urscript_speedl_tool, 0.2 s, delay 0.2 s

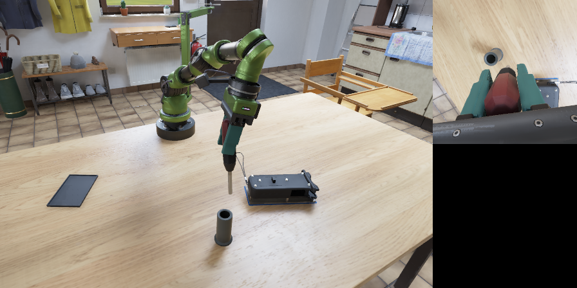R 33 327 540, -22 97 -10, -20 6 98, 34. Camera 584, 2 52 86, 100 -3 0

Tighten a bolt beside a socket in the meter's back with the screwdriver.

speedl(in_tool([-0.008, 0.062, -0.010, -0.28, -0.10, 1.21]), a=5)
rq_move(254)
